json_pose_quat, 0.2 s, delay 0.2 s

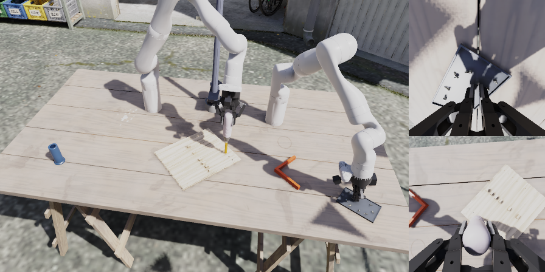R 348 104 211, 35 -1 -94, -6 -100 -1, 35. L 517 648 30, 0 21 -98, -100 -1 0, 8. Camera 1323 159 1017, -72 -12 -68, -16 99 0
{"right": {"position": [0.348, 0.104, 0.211], "rotation": [0.000, 0.983, -0.032, 0.180], "gripper": 0.035}, "left": {"position": [0.517, 0.648, 0.030], "rotation": [0.073, -0.705, 0.702, 0.074], "gripper": 0.008}}

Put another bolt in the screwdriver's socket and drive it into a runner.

{"right": {"position": [0.348, 0.104, 0.208], "rotation": [0.001, 0.983, -0.032, 0.179], "gripper": 0.025}, "left": {"position": [0.517, 0.648, 0.029], "gripper": 0.003}}
